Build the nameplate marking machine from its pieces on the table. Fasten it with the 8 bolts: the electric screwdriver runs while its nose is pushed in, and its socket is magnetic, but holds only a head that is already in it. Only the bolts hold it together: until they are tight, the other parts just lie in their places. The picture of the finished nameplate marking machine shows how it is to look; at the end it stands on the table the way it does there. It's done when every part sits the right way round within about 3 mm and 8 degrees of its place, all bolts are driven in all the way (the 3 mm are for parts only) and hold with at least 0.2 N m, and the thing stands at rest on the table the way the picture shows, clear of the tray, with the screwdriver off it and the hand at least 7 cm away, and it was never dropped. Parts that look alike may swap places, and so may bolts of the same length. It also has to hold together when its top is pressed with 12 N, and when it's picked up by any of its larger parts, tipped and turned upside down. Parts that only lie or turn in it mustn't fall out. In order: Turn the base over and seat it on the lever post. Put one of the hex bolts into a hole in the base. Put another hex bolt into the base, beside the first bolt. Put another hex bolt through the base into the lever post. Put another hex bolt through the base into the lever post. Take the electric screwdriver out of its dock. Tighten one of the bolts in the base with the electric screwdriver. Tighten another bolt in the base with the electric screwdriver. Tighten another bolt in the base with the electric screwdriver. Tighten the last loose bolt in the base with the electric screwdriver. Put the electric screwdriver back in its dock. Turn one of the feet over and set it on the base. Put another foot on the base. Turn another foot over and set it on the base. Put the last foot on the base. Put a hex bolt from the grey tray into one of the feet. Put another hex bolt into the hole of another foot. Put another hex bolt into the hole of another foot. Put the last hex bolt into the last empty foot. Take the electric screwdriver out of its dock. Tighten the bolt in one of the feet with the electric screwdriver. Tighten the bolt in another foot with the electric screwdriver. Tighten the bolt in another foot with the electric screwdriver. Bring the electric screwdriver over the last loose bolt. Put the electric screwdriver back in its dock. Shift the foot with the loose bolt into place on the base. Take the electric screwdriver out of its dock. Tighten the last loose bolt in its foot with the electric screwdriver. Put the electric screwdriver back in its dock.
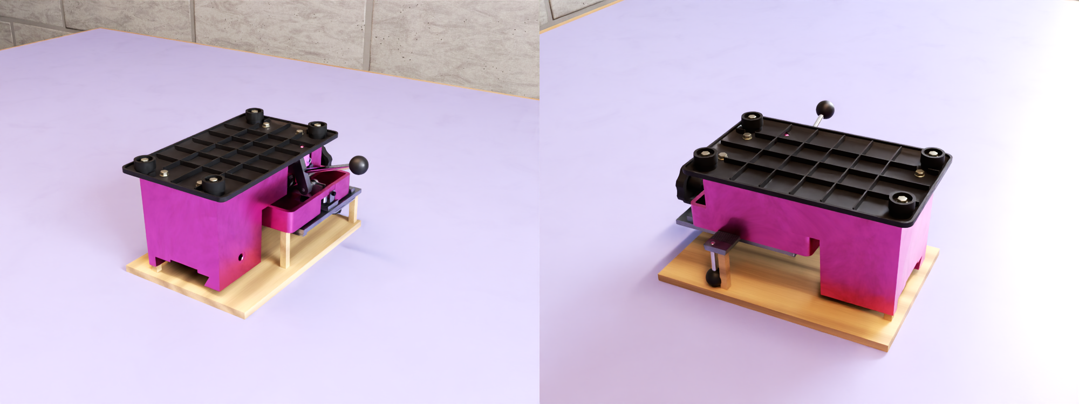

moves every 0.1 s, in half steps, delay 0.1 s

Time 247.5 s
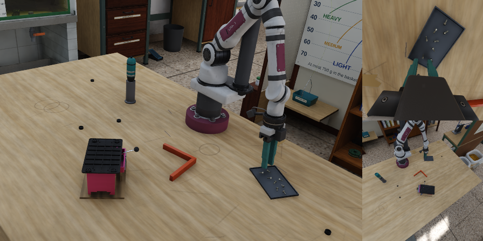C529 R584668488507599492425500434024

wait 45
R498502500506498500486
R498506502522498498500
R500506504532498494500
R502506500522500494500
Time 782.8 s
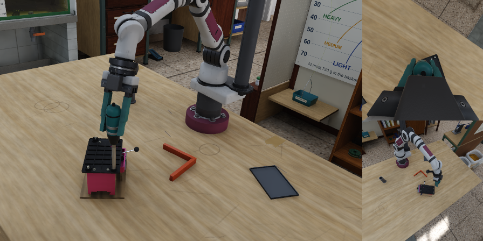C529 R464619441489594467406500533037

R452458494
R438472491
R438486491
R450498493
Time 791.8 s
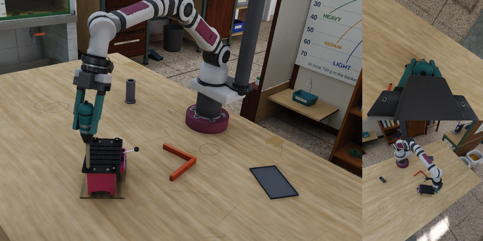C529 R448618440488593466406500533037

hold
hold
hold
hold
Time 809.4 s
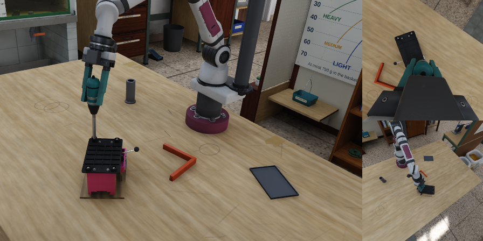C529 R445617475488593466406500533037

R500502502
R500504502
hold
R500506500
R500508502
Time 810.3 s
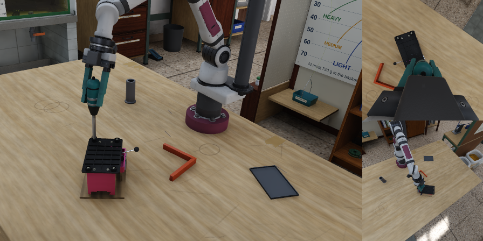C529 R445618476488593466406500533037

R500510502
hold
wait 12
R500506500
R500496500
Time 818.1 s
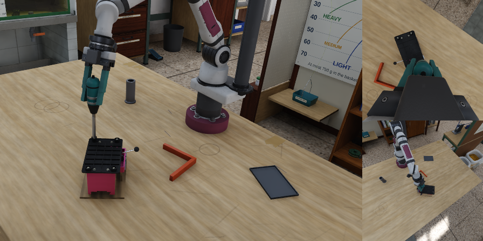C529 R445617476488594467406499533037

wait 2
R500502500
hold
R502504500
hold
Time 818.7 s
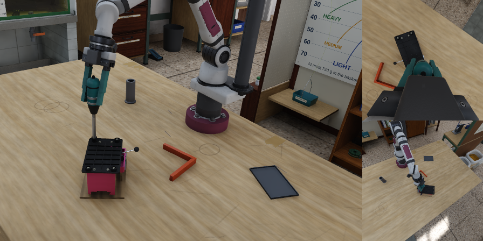C529 R445617476488594467406499533037

R502506500
R500506500
R500506500
R500506500
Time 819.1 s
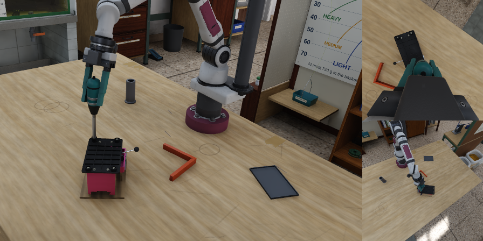C529 R445617476487593467406499533037

R502508498
R502508498
R502510500
hold
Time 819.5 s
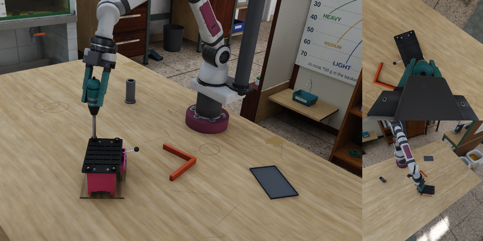C529 R445618476487594467406499533037

R500510500
hold
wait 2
R502510498500500498500
hold
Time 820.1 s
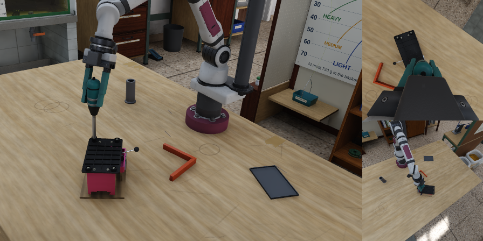C529 R445618476487593467406499533037

hold
R502510500
hold
hold
R502508498
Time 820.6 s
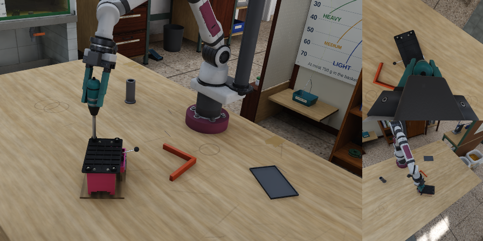C529 R445618476487593467406499533037

R502504498
R502500498
R502498498
R500498498
R502498500
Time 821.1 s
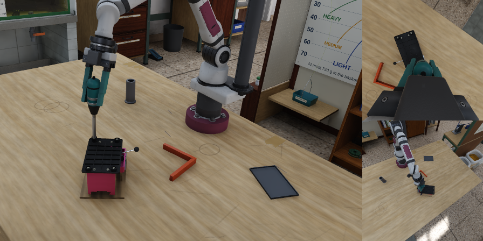C529 R445617476487594467406499533037

R502500500
hold
R500502498
R500504498
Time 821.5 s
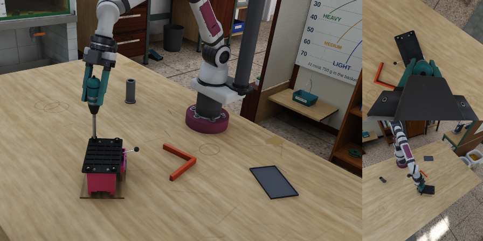C529 R445617476487594467406499533037

R500506498
R500508498
R500508498
R500508500
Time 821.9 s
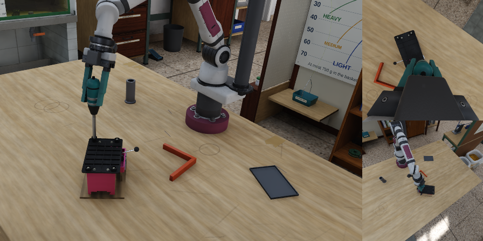C529 R445617475488594468406499533037

R500510500
R500510500
R500510498
hold
hold
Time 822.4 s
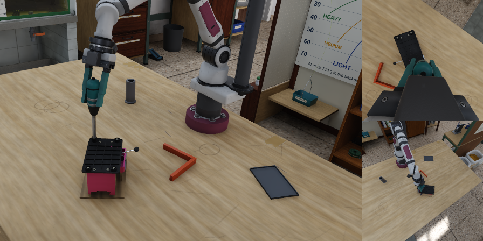C529 R445618476488594467406499534037

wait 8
R498510496
R500508496
R502508496
R504508498
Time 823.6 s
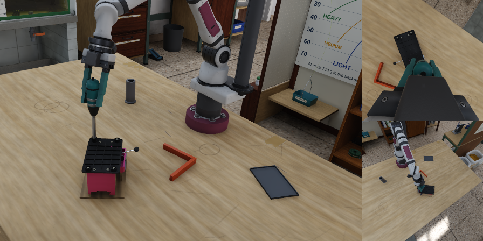C529 R445618475488594468406499534037

R504508500
R502508502
R500508502
R498508500
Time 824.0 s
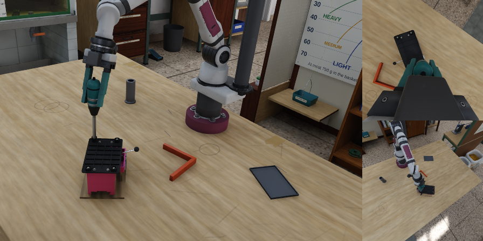C529 R445618476487594467406499533037

R498508498
R498510496
R500510496
R502510498
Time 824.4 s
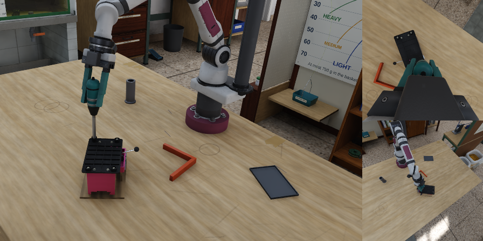C529 R445618475488594467406500534037

hold
hold
R502510498
hold
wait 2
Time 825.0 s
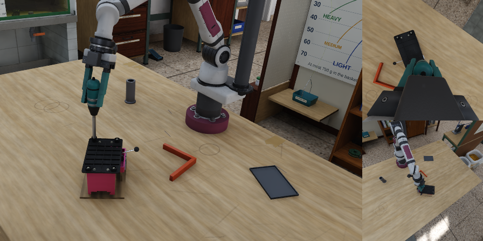C529 R445618475487594467406499533037

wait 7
R502508498
R500498498
R500488498
R500480498
R498472496
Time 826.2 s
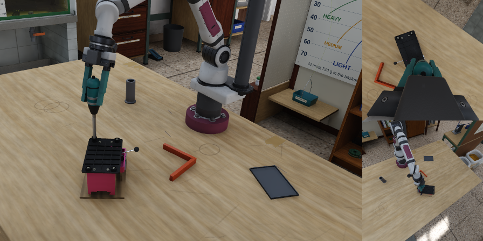C529 R445616475488594467406500533037

R494476496
R494488496
hold
hold
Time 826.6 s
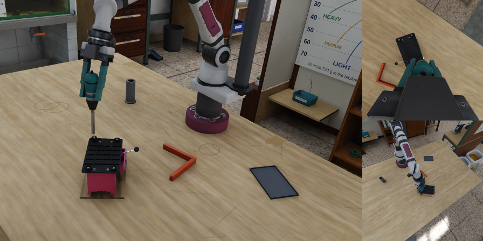C529 R444613474488594467406500533037

hold
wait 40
R498498504498500498500
R496500512492500494500
R492504522484500492500
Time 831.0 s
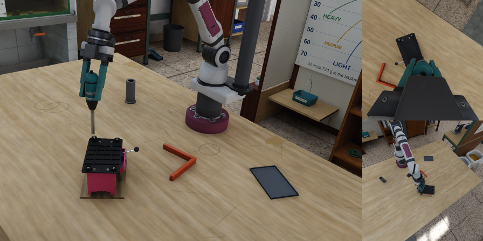C529 R444613475489593466406501533037

R488506530478500490500
R488508532478500488500
R488510526482502490500
R492512520488502492500
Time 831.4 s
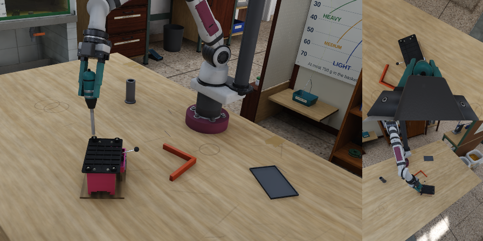C529 R442615481496587452406514532036

R496510512494500494500
R498506508496500498500
R500502502
hold
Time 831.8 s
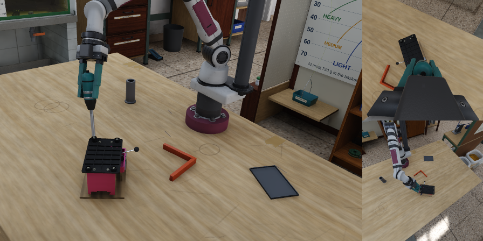C529 R441617483498585447407518532037

hold
hold
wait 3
R500500500
R502502500
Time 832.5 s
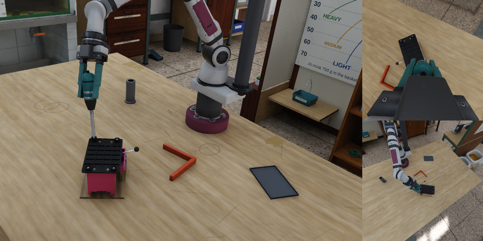C529 R441617483498585447407518532037

R502504500
R500506500
R500506500
R500506500
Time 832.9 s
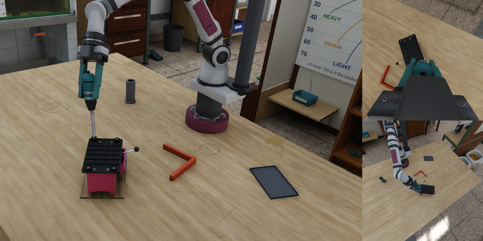C529 R441617483498585447407518532037

R500508500
R500508500
R500510498
R502512498
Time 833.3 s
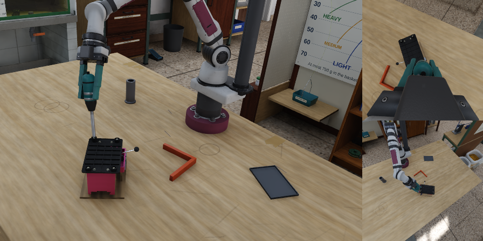C529 R441618483498584447407519532037

hold
R502512500
hold
R502514498
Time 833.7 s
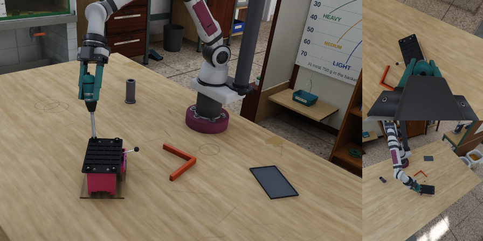C529 R441618483498584446407518532037

hold
hold
hold
R502512498
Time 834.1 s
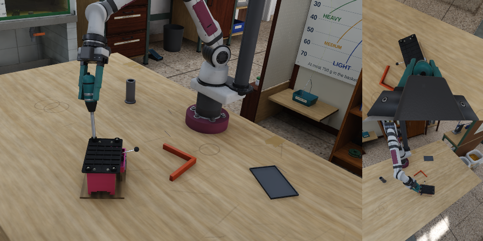C529 R441618483498584446407518532037

R502510498
R502508496504498502500
R504506494506498502500
R504506492508500504500
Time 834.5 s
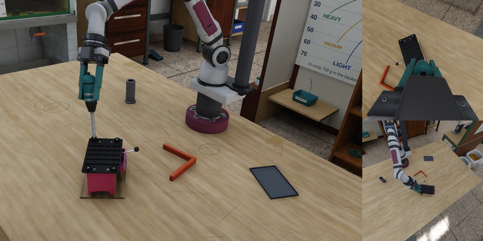C529 R441618482498585447407518532037

R504506492510500504500
R504504490510500504500
R506506490510500506500
R506506490510500506500
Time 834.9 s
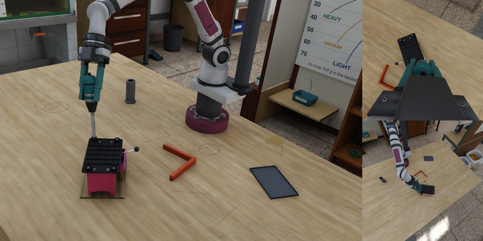C529 R442618481496588452407513533037

R506506490510500506500
R506506488510500504500
R506506488510498504500
R506506488510498504500
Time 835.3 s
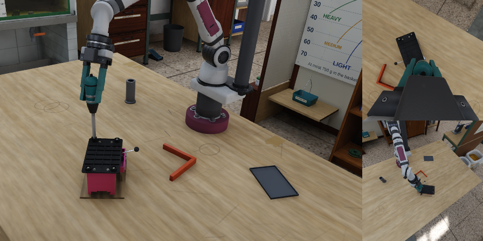C529 R443617479492591458406507534037

R506506488508500504500
R506508490508500504500
R506508490506500504500
R504508492504500502500
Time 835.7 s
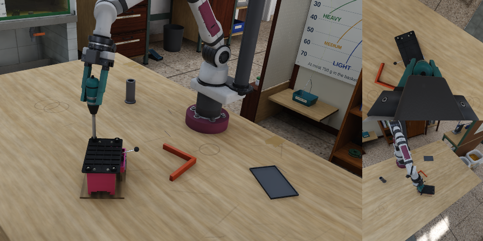C529 R444617476489593465406501534037

hold
hold
R500510498
hold
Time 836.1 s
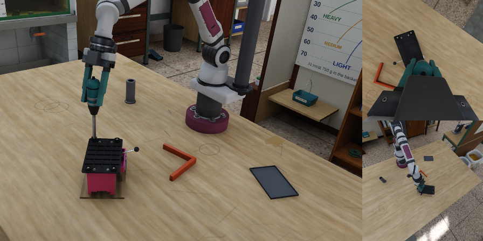C529 R445617476487594467406499534037

R500510498
R500512498
hold
hold
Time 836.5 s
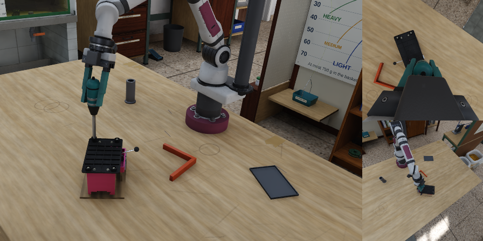C529 R445618476488594467406499534037

R500514498
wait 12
R500510498
R502500498
R502486498
R500478498
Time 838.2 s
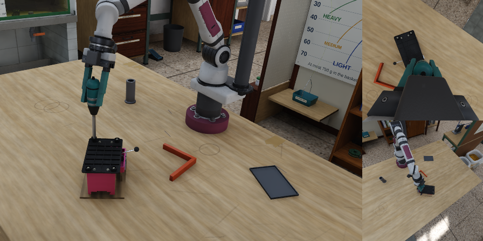C529 R445617476487594467406499534037

R496474498
R494480498
R494490498
hold
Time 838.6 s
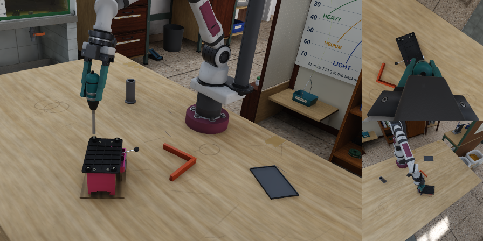C529 R444613475488594467406500534037

hold
R500498500
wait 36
R502502500
R502506502
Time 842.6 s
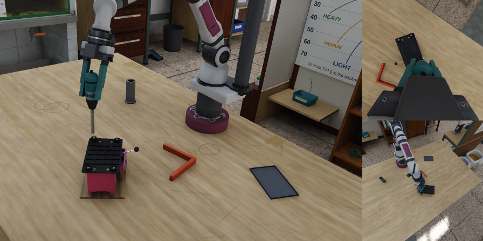C529 R444613475488593467406500534037

R502508504
R500506506
R500506504
R502506502
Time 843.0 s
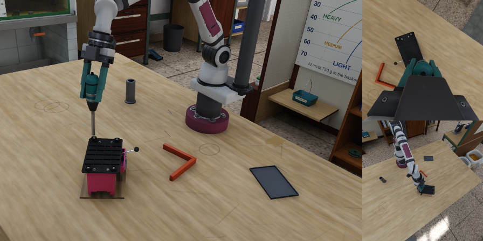C529 R444615476488593467406500534037

R502506502
hold
R500500502
R500500502
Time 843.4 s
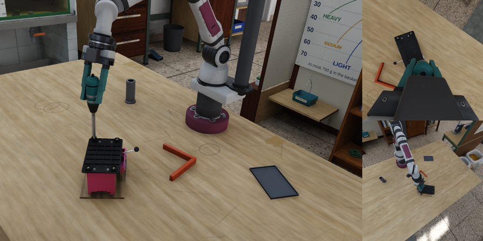C529 R444616476488593467406500534037

hold
R500500500
hold
hold
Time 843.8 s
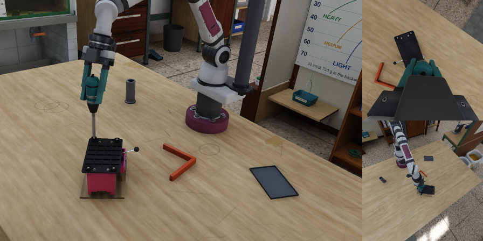C529 R444616476488594467406500534037

hold
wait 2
R500500500
R500502500
hold
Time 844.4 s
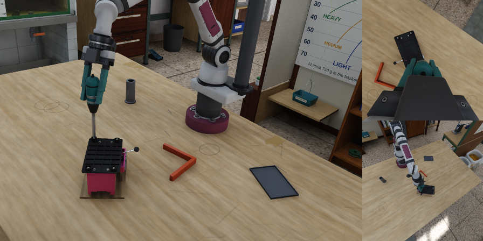C529 R444616476488594467406500534037

R500502500
R500504500
hold
R500506500
